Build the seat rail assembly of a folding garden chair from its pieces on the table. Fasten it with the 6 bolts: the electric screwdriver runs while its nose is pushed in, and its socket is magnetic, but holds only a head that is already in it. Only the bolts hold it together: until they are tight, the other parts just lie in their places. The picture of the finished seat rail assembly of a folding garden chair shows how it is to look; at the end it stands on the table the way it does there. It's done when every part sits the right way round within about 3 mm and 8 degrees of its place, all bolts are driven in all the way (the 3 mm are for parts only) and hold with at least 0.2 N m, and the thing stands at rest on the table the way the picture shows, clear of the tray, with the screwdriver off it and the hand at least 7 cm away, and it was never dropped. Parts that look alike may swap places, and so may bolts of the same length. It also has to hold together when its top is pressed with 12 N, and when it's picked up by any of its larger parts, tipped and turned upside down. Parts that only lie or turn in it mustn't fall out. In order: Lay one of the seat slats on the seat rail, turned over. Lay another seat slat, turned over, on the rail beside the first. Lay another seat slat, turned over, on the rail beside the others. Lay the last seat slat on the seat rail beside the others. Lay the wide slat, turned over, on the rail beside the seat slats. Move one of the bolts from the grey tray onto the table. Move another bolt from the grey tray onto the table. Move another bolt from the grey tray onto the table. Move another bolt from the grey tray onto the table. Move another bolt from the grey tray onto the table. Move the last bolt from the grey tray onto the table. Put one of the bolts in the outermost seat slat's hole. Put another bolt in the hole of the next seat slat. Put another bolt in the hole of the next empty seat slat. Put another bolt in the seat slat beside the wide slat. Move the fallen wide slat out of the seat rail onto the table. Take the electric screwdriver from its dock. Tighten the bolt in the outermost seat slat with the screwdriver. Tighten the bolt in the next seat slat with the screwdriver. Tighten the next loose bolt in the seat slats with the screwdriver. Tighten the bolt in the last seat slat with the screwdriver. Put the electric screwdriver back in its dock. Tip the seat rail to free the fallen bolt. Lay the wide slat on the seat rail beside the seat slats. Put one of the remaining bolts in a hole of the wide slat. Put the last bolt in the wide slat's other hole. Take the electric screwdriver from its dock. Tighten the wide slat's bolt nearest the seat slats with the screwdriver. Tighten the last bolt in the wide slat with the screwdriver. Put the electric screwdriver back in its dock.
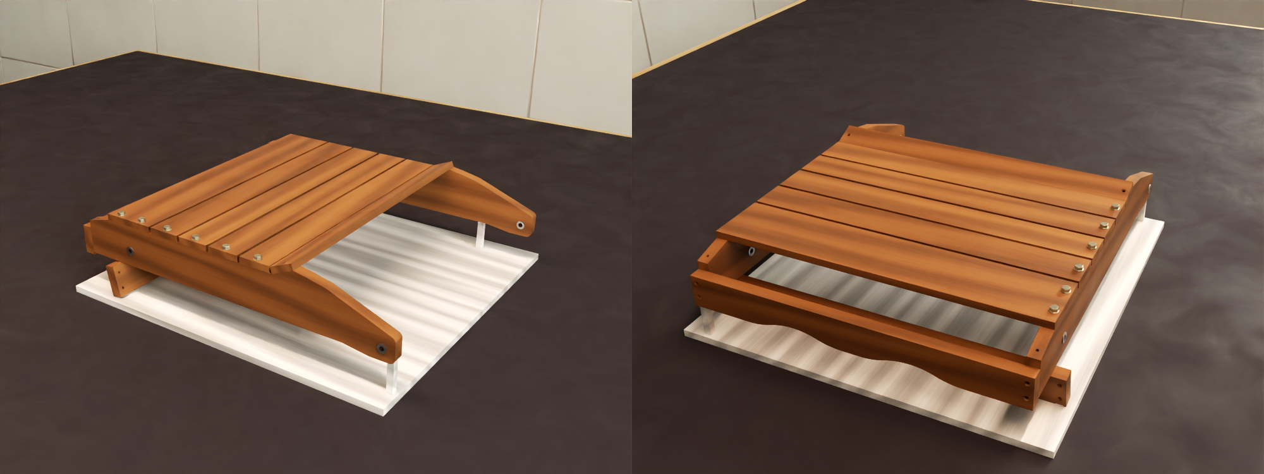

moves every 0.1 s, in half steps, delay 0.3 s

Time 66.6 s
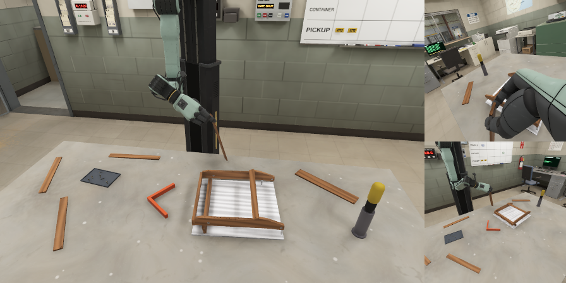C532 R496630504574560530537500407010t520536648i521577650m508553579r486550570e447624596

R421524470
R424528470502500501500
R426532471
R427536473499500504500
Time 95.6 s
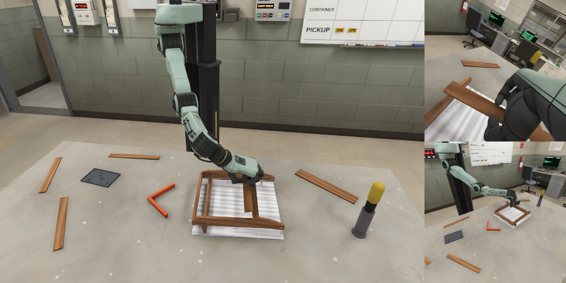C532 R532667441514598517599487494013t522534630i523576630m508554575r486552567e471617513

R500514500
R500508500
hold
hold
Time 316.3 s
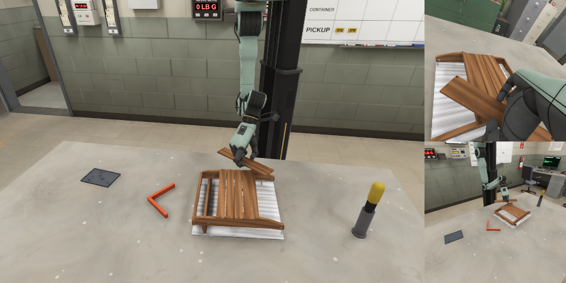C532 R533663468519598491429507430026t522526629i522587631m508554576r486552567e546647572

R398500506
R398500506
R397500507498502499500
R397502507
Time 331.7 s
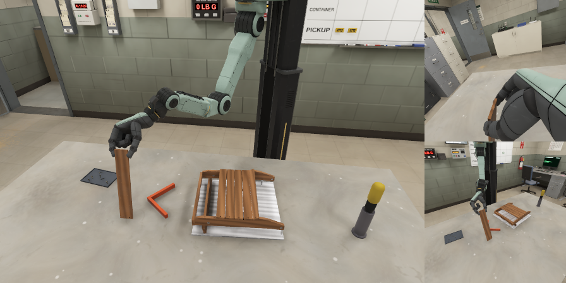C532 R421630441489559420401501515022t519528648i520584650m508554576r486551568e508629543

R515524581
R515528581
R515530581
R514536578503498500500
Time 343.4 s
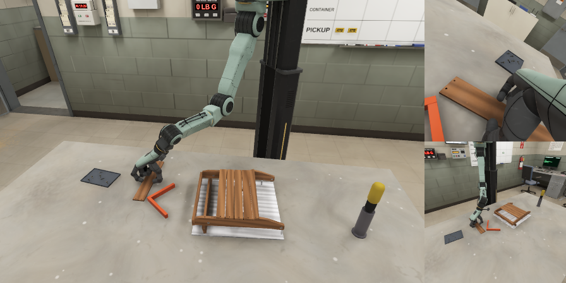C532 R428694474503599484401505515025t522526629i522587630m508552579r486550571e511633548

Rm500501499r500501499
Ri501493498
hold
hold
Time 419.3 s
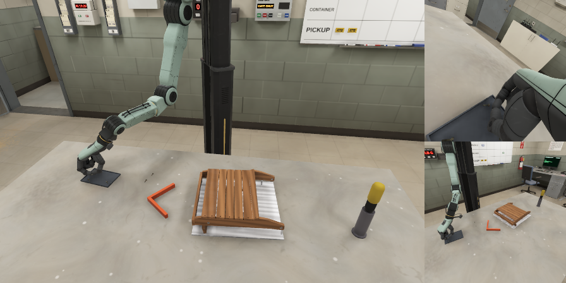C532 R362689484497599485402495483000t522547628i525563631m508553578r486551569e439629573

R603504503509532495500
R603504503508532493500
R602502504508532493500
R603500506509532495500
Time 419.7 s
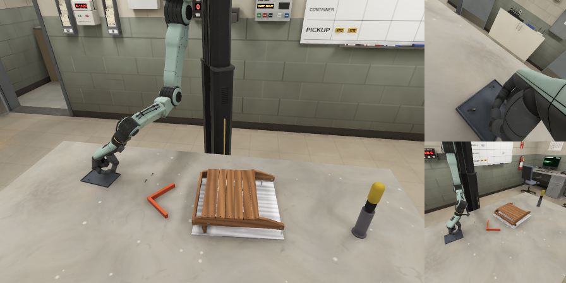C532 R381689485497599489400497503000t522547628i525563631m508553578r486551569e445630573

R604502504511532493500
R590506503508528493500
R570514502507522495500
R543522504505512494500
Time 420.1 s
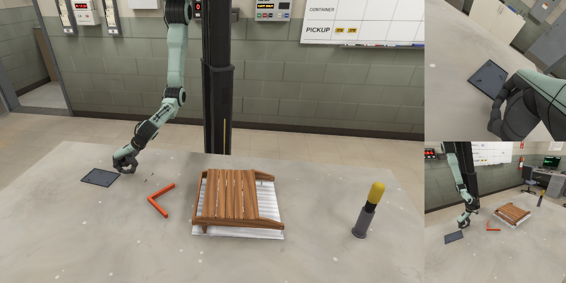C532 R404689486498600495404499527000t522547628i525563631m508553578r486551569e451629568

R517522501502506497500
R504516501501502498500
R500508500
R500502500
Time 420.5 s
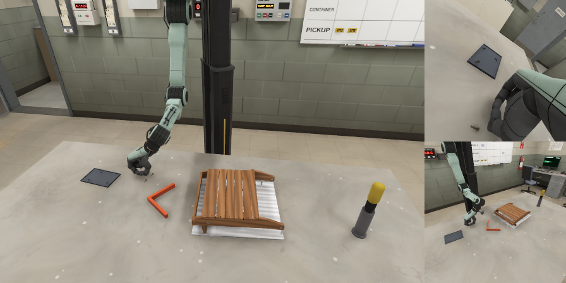C532 R417692486500600498408501540000t522547628i525563631m508553578r486551569e455627563

hold
hold
Rt500502499i500497498
Rt500501500i500499500
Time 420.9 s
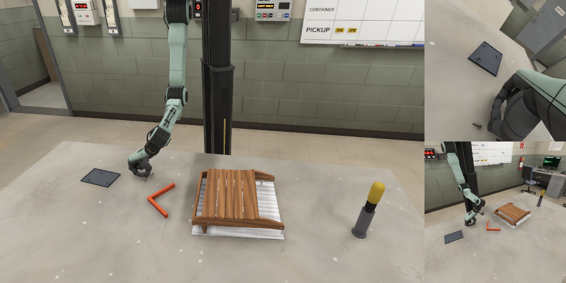C532 R417694486500600499409501541000t522547628i525563631m508553578r486551569e455627562

Rt500499500i500501500
hold
Rt500496500i499506500m500499505r500498504
Rt500493500i499508500m500500507r500499506
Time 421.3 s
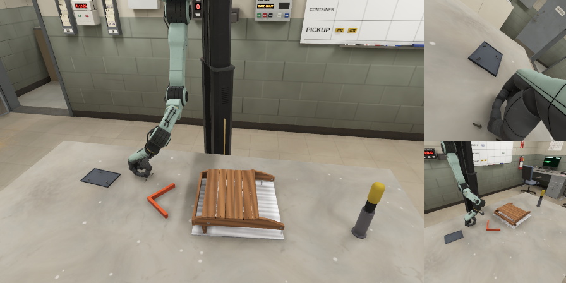C532 R417694486500600499409501541000t522547628i525563631m508553578r486551569e455627562

Ri499508500m500499508r500499507
Rm500500503r500499506
Rt500499500m499500503r500499505
Rm499500503r500499503
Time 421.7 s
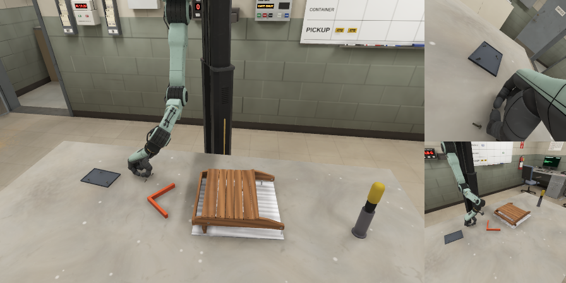C532 R417694486500600499409501541000t522542628i524570631m508553584r486550574e455627562

Rm500500503
hold
hold
hold
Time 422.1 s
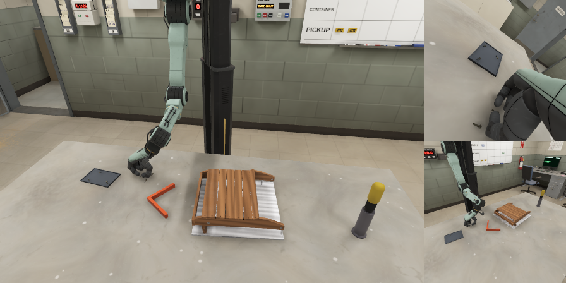C532 R417694486500600499409501541004t522540628i524573631m508552588r487548580e455627562

Rm500500501
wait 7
R500496500
R496486499500496500500
R487478497498488499500
R465482493494468501500
R443492488493450502500
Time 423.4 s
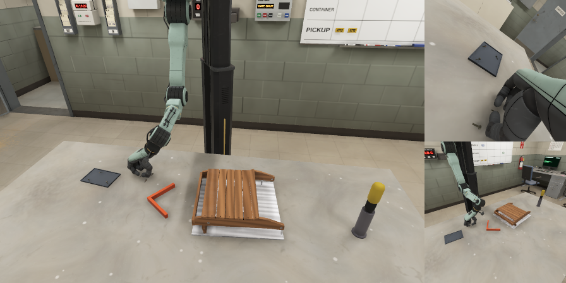C532 R417693486500600499408501540004t522540628i524573631m508552590r487548580e455627562

R432496486493440502500
R427496485490434503500
R432496486489436504500
R436494487489442504500
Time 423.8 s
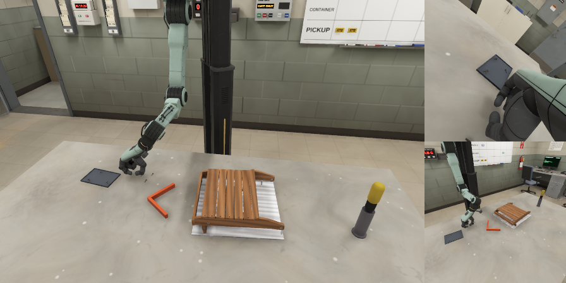C532 R410690485501600496402502518004t522540628i524573631m508552590r487548580e453630568

R440494488490446503500
R445496489492450501500
R448498489493454502500
R450496488492456504500
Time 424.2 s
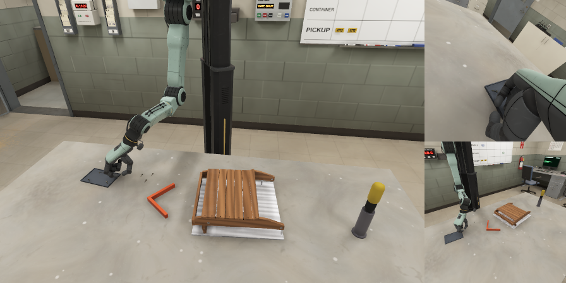C532 R393689481504600491406500466004t522540628i524573631m508552590r487548580e450633579

R453496491492460501500
R462498493493466502500
R474498494494478501500
R484498498497488500500
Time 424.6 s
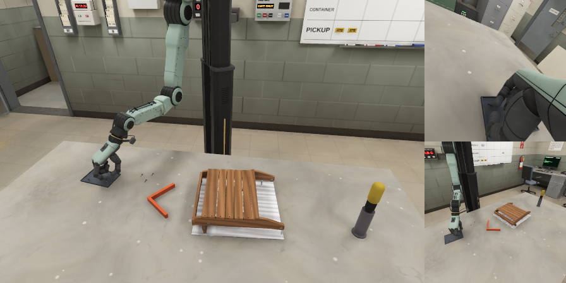C532 R382689478507599488424497435004t522540628i524573631m508552590r487548580e445633581

R493500499
hold
hold
hold
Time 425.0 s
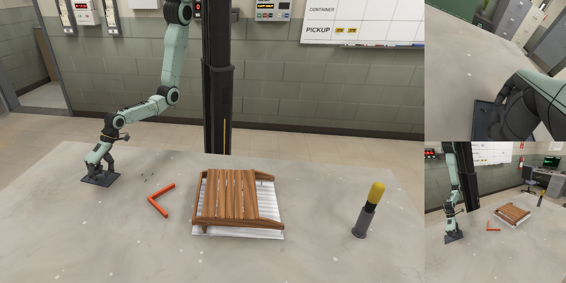C532 R377688477508599487435495424004t522540628i524573631m508552590r487548580e440632579

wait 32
Rt500501500i500499500
Ri500499499
Rt501506498i501494497m500500498r500500498
Rt501511495i502489495m500499496r500500496
Rt502515493i503486493
Rt501510496i502491496m500500496r500500496
Rt499494503i498507504m500501503r500500504
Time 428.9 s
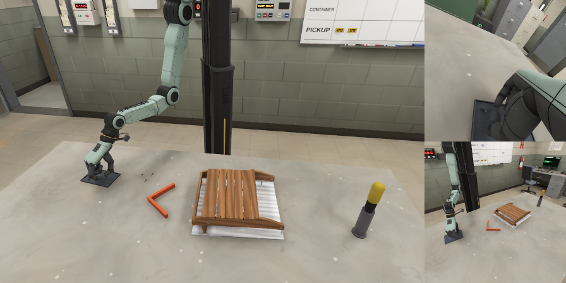C532 R377689477508599487435495424001t522542628i524571630m508552589r487548579e440632579

Rt499493503i498507504
Rr500500504
hold
hold
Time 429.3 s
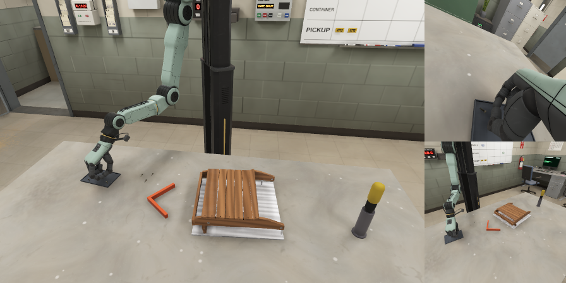C532 R377689477508599487435495424000t523547627i525567629m508552587r487548578e440632579

hold
R501500498
R509506492502502497500
R514512486505504494500
R517518483507506495500
R517520485507506495500
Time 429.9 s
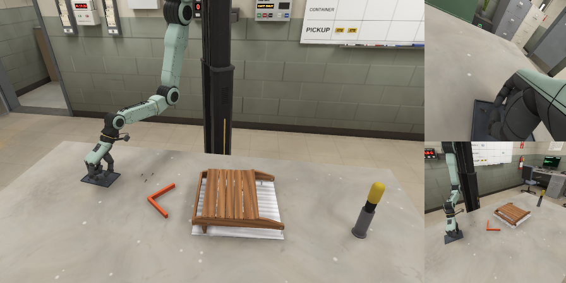C532 R377689477508599487435495424000t522542628i525570630m508552589r487548580e440632579

R511518493
R501510498
hold
hold
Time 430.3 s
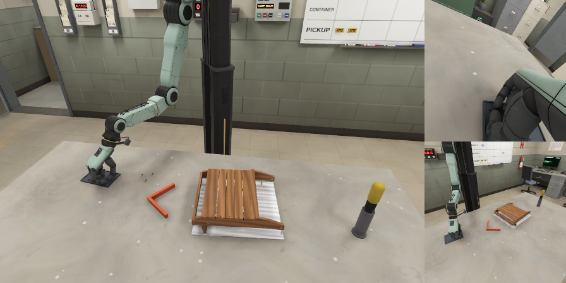C532 R380692474512599491432501427000t522542628i525570630m508552589r487548580e439630575

hold
Ri499501501
Rt500501500
Rt500505500i500497501
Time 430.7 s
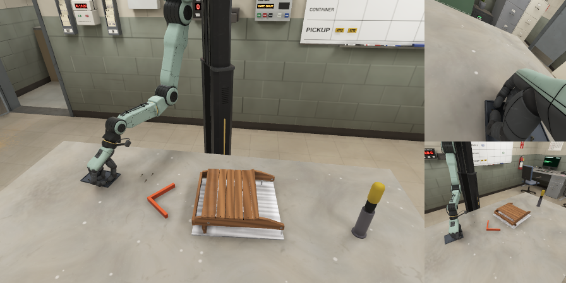C532 R381693474512599491431501427000t522542628i525570630m508552589r487548580e439630575

Ri500496501
Rt500504501i500496501
Rt500503500i500496500
R502504501t500503500i500497500
Rt500501499i500498499
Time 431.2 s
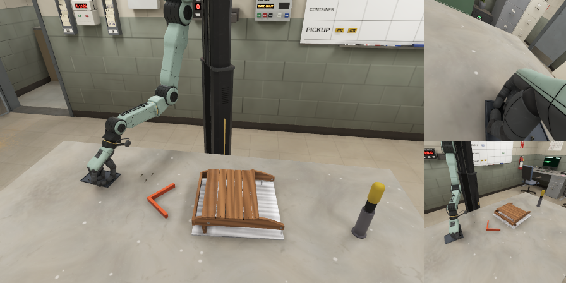C532 R381693474512599490431501427000t522546628i525567630m508552589r487548580e439630575

Rt501503498i501496498m500500497r500500497
Rm500500496r500500496
Rm500500496
R500500500m500500496r500500497
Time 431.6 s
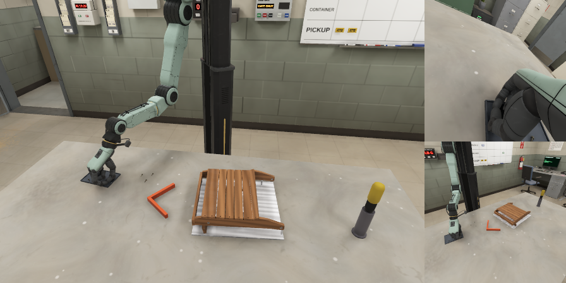C532 R381693474512599490431501427000t522548629i525564631m508552589r487548580e439630575

R500490500m500500496r500500497
R500480500m500500496r500500497
R500476500m500500496r500501497
R502482501r500501497
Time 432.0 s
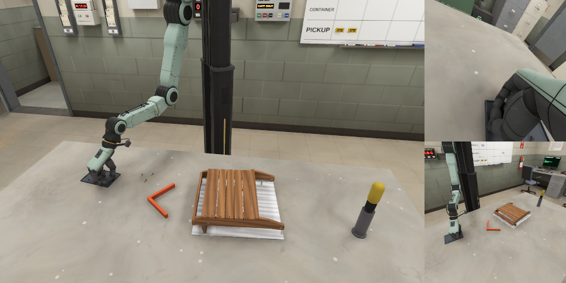C532 R381693474512599491431501427000t523548628i525563630m508552584r487548575e439630575

R500490500m500501498
Rr500501498
Rr500502499
hold
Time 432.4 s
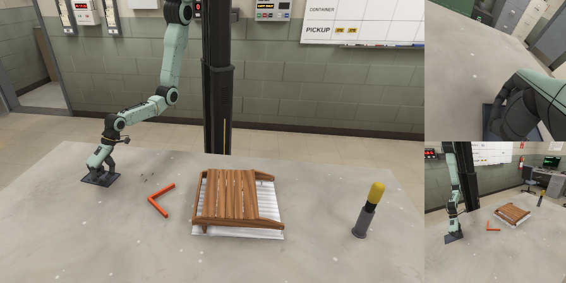C532 R381689474512599491431501427000t523548628i525563630m508553579r487549571e440630575

hold
hold
R506500499500504500500
R512502497501512498500
R527502496503524500500
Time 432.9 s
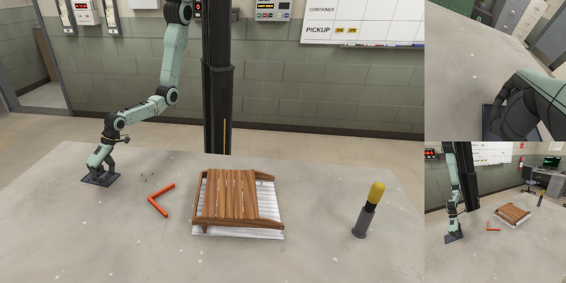C532 R381689474512599491432502427000t523548628i525563630m508553578r487551570e439630575

R540500491504534501500
R548502487506542502500
R551502487506546502500
R554500487507548501500i500498499
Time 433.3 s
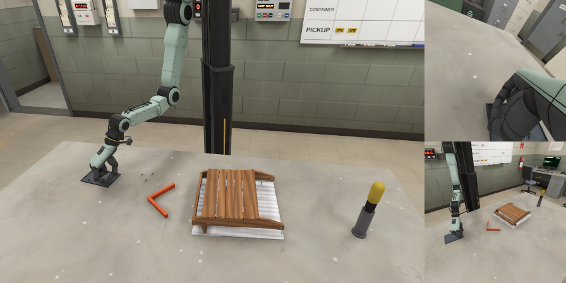C532 R385689473511599490422503437000t523548628i525563630m508553578r487551570e441630575

R557500487509552502500
R558502485509556502500t500503498
R562502483509558502500
R567500484509560502500
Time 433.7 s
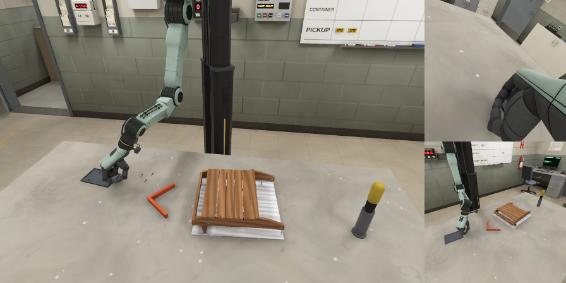C532 R396689470507599492405504469000t523548628i525563630m508553578r487551570e447630570

R562500486508556499500
R554500487508550499500
R540506491507538501500
R528514494506526499500
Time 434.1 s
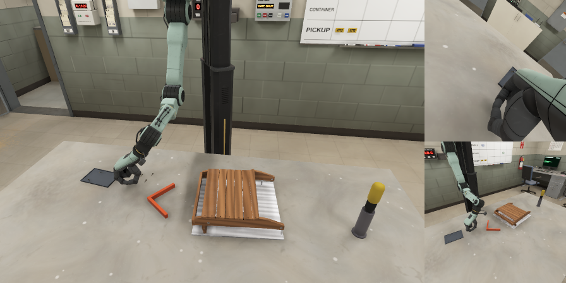C532 R410689467501600495401502514000t522548628i525563630m508553578r487551570e452623555

R517520498504516498500
R507518501
R502512501
hold
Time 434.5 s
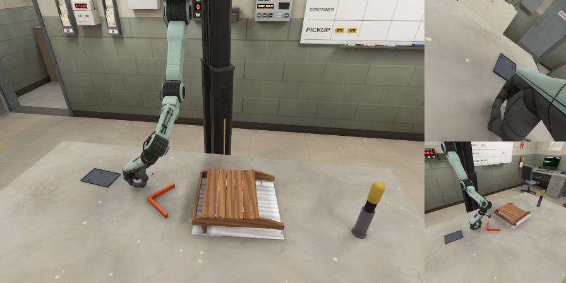C532 R418692465500600498408500539000t522548628i525563630m508553578r487551570e454612540

hold
hold
hold
Rt500502499
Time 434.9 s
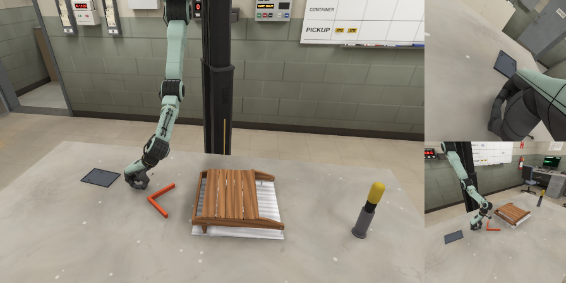C532 R419694465500600499409500541000t522548628i525563630m508553578r487551570e454610537

Rt500501500i500499500
Rt500499500i500501500
hold
Rt500498500i500502500
Rt500496500i499504500m500500502r500499503
Rt500493500i499508500m500499507r500498506
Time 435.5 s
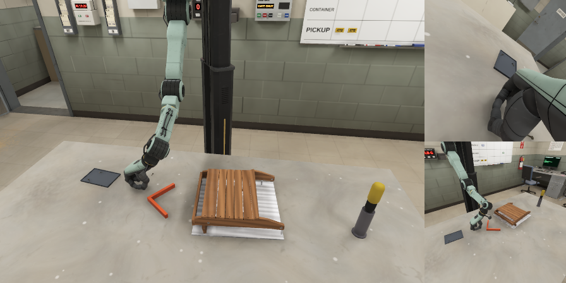C532 R419694465500600499409501540000t522548629i525563630m508553578r487551570e454610537

Rm500501505r500498507
Rm499502505r500499506
Rm500500503r500499504
Rm500500503
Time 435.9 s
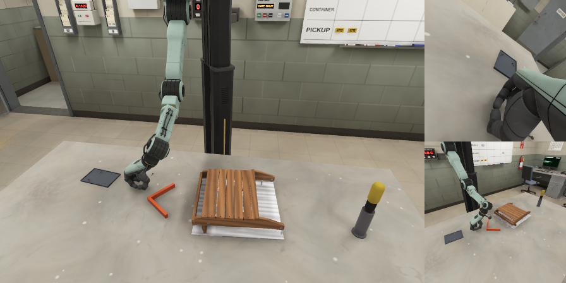C532 R419694465500600499409501540000t522544628i525568630m508553581r487550573e454610537

hold
Rm500500502
hold
hold
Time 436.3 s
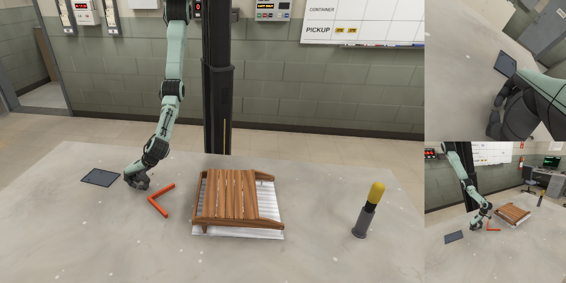C532 R419694465500600499409501540004t522540628i524572630m508553586r487548579e454610537

Rm500499501r500500501
hold
Rm500499501
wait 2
R497490500
R489478504498498499500
R460482512496492502500
R431492522496486505500
R415496527496482505500
